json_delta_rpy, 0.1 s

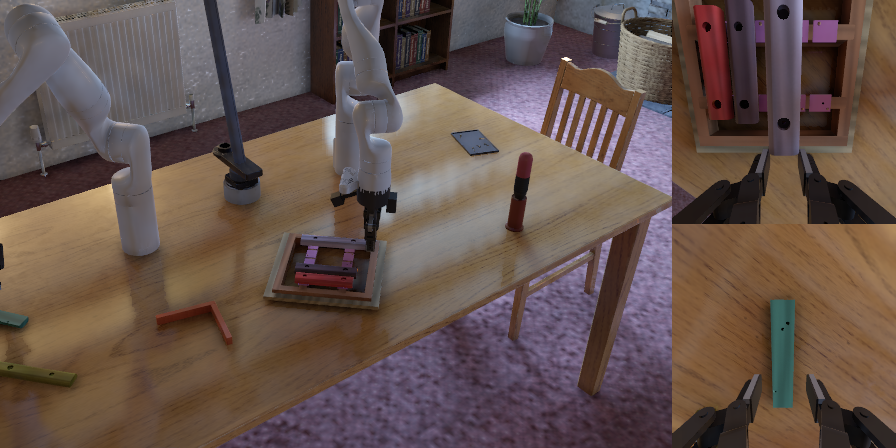R 128 -709 78, 0 0 -100, -60 80 0, 48. L 477 65 98, 0 0 -100, -72 70 0, 31. Camera 1621 -916 1126, -66 51 -55, 60 80 2

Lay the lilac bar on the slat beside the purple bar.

{"right": {"position": {"x": -0.4, "y": -0.7, "z": -3.7}}, "left": {"position": {"x": 1.5, "y": -3.9, "z": -7.6}, "grip": 0.25}}
